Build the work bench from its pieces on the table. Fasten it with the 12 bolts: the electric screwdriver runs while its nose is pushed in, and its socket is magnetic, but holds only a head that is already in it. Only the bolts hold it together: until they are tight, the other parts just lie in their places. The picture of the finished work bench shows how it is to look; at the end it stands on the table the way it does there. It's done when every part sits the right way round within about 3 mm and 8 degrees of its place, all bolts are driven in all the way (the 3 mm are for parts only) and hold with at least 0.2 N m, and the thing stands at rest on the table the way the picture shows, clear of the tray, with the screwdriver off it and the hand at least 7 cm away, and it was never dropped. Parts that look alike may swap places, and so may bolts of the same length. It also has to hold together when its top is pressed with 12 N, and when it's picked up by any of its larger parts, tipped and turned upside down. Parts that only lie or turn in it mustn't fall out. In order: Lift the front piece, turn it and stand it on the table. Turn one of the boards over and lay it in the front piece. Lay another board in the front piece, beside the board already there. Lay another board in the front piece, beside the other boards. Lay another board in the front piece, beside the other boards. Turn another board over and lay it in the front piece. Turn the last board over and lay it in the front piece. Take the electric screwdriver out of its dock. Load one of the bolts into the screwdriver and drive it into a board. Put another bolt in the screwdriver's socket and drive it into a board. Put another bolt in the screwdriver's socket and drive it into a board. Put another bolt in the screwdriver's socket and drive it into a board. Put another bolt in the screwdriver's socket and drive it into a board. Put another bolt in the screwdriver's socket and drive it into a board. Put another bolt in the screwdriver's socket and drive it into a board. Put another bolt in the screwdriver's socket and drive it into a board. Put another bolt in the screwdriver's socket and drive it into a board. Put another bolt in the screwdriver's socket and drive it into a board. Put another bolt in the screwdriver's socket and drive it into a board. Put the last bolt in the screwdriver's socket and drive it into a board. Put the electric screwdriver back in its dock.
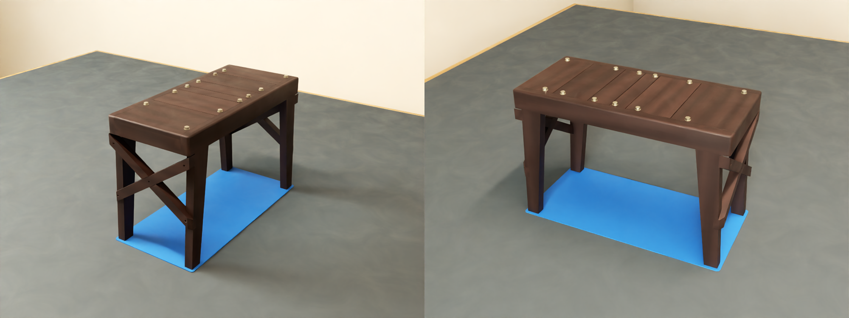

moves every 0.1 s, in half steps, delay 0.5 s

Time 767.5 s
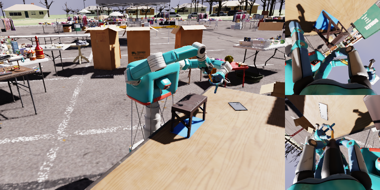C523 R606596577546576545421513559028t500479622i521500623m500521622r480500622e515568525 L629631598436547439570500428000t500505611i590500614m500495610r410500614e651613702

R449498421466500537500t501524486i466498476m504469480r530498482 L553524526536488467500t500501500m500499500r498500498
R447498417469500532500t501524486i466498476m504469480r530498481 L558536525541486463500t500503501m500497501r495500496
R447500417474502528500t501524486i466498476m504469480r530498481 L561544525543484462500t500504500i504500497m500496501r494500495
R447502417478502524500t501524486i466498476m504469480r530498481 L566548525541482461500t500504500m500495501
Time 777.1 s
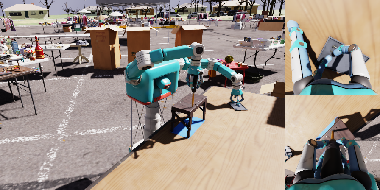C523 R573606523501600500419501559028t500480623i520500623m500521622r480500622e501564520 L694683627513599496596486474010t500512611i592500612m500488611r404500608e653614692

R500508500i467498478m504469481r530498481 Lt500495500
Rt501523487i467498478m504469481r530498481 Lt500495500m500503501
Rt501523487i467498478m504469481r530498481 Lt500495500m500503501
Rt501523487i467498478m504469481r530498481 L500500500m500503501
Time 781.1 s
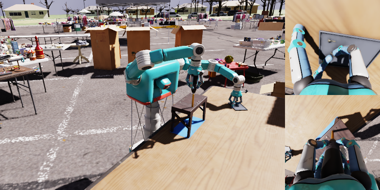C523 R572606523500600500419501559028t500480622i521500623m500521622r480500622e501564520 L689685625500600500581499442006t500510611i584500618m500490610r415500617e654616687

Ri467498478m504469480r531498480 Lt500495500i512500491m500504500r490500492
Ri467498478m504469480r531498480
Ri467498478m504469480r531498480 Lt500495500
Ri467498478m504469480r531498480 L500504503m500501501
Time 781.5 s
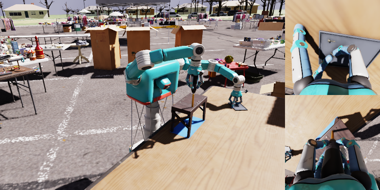C523 R572606523501600500419501559028t500480622i521500623m500521622r480500622e501564520 L689686625501600500581499442006t500510611i584500618m500490610r414500617e654617687

Ri467498478m504469480r531498480 Lt500499499i501500499m500502498
Ri467498478m504469480r531498480 Li498500501m500504497r500500499
Ri467498478m504469480r531498480 Lt500498498i497500503m500505497r501500501
Ri467498478m504469480r531498480 Lt500498499i495500504r502500501
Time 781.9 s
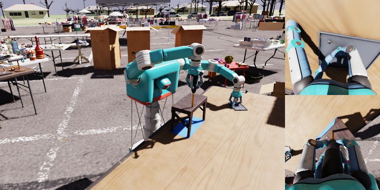C523 R572606523500600500419501559028t500480622i521500623m500521622r480500622e501565520 L689686625501600499581499442000t500505610i595500610m500493610r407500611e654617687

Ri467498478m504469480r531498480 Li495500504m500504499r501500501
Ri467498478m504469480r531498480
Ri467498478m504469480r531498480 L499502502i496500503r503500502
Ri467498478m504469480r531498480 L499498502i496500503r501500501
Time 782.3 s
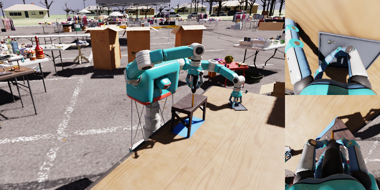C523 R572606523500600500419501559028t500480622i521500623m500521622r480500622e501565520 L689686625500600499581499442000t500505609i594500610m500493609r408500612e654617687

Ri467498478m504469480r531498480 L499494502m500504498
Ri467498478m504469480r531498480 L499490502r502500501
Ri467498478m504469480r531498480 L499484502i497500502r501500500
Ri467498478m504469480r531498480 L500478500t500497498i497500502m500505496r501500500
Ri467498478m504469480r531498480 L500478500t500496498i497500502m500506496r504500503
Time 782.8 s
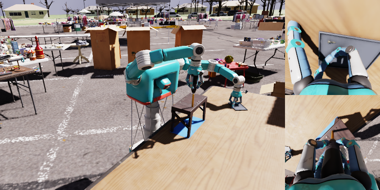C523 R572606523500600500419501559028t500480622i521500623m500521622r480500622e501565520 L689686626500600499581499442000t500505610i591500613m500494610r410500614e654617687

Ri467498478m504469480r531498480 L500482500t500496497i496500503m500507495r505500503
Ri467498478m504469480r531498480 L500488500t500495497i496500503m500508495r506500504
Ri467498478m504469480r531498480 Lt500495496i496500502m500509493r506500503
Ri467498478m504469480r531498480 Lt500494496i498500501m500510493r506500503
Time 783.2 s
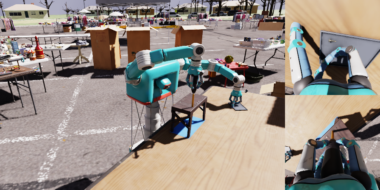C523 R573606523500600500419501559028t500480622i521500623m500521622r480500622e501565520 L689684626500600499582499442000t500505610i587500616m500494610r411500614e654616688

Ri467498478m504469480r531498480 Li499500501r506500503
Ri467498478m504469480r531498480 Li497500502
Rt501523487i467498479m504469481r531498480 Lt500496497i497500501m500507494r504500502
Rt501523487i467498479m504469481r531498480 Lt500498498i502500499m500504496r500500501
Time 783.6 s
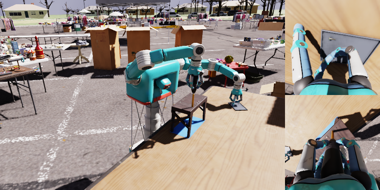C523 R573606523500600500419501559028t500480622i521500623m500521622r480500622e501564520 L689682626500600499582499442000t500505610i583500618m500494610r417500618e654615688

Rt501523487i467498479m504469481r531498480 Li503500498r498500499
Ri467498478m504469480r531498480 Li501500499m500504497
Ri467498478m504469480r531498480 Lt500498499i502500499
Rt501523487i467498479m504469481r531498480 Li500500499
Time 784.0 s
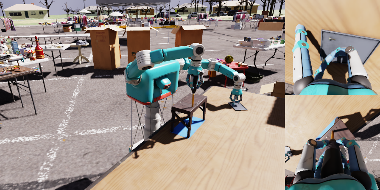C523 R573606523500600500419501559028t500480622i521500623m500521622r480500622e501564520 L689682626500600499582499442000t500504610i580500620m500494610r422500621e654615688

Rt501523487i467498479m504469481r531498480 Lr498500499
Rt501523487i467498479m504469481r531498480 Li501500499
Rt501523487i467498479m504469481r531498480 Li499500500r498500499
Rt501523487i467498479m504469481r531498480 Li501500500m500503498r498500499
Rt501523487i467498479m504469481r531498480 Lr498500499
Rt501523487i467498479m504469481r531498480 Lt500499500r498500499
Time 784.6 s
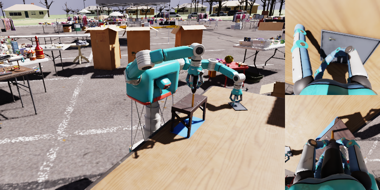C523 R573606523500600500419501559028t500480622i521500623m500521622r480500622e501564520 L689682626500600499582499442000t500504610i583500619m500494610r421500620e654615688

Rt501523487i467498479m504469481r531498480 Lr498500499
Rt501523487i467498479m504469481r531498480 Li500500499
Rt501523487i467498479m504469481r531498480 Li501500499m500504498
Rt501523487i467498479m504469481r531498480
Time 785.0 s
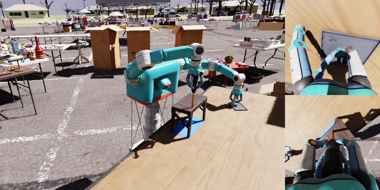C523 R573606523500600500419501559028t500480622i521500623m500521622r480500622e501564520 L689682626500600499582499442000t500504610i583500618m500494610r418500619e654615688

Rt501523487i467498479m504469481r531498480
Rt501523487i467498479m504469481r531498480 Lt500498499m500504497
Rt501523487i467498479m504469481r531498480
Rt501523487i467498479m504469481r531498480 Lr499500499
Rt501523487i467498479m504469481r531498480
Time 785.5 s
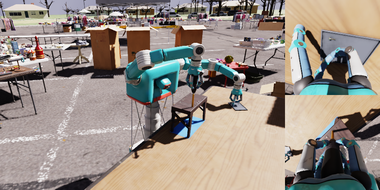C523 R573606523500600500419501559028t500480622i521500623m500521622r480500622e501564520 L689682626500600499582499442000t500504610i583500618m500495610r417500618e654615688

Rt501523487i467498479m504469481r531498480
Rt501523487i467498479m504469481r531498480
Rt501523487i467498479m504469481r531498480
Rt501523487i467498479m504469481r531498480
Rt501523487i467498479m504469481r531498480
Rt501523487i467498479m504469481r531498480
Rt501523487i467498479m504469481r531498480
Rt501523487i467498479m504469481r531498480
Rt501523487i467498479m504469481r531498480
Rt501523487i467498479m504469481r531498480 Lm500503498
